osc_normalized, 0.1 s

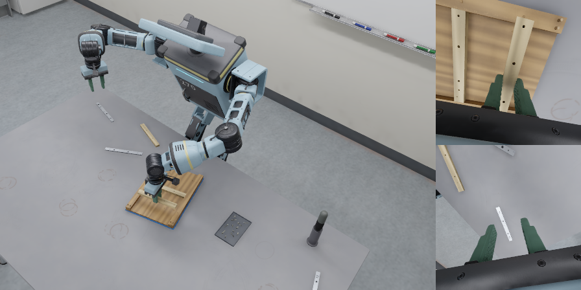R 429 -346 1031, -1 1 -100, 94 -34 -1, 42. L 614 212 829, 0 0 -100, 97 24 0, 20. Base. Camera 1357 998 2212, -59 -40 -70, -61 79 7

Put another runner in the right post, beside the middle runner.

[0.000, 0.000, 0.000, 0.000, 0.000, 0.000, 0.24, 0.000, 0.000, 0.000, 0.000, 0.000, 0.000, 1.00, 0.000, 0.000, 0.000]
